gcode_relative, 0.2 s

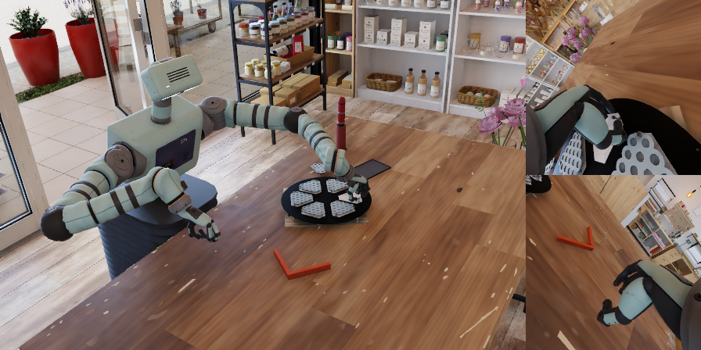R 504 -260 147, 0 0 -100, 98 18 0, 18, tips 14 18 91, 14 60 92, 5 36 62. L 684 296 40, 0 -2 -100, -32 -95 2, 8, tips 15 -25 90, 15 -54 92, 5 -37 62. Base. Camera 1402 -1101 1007, -55 68 -48, 80 59 -7

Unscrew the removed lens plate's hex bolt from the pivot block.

T1 G91 G1 X0.0 Y0.0 Z0.0 A0.0 B0.0 C0.0 S18.2
T2 G91 G1 X0.0 Y0.4 Z-0.1 A0.1 B0.1 C-7.1 S8.8
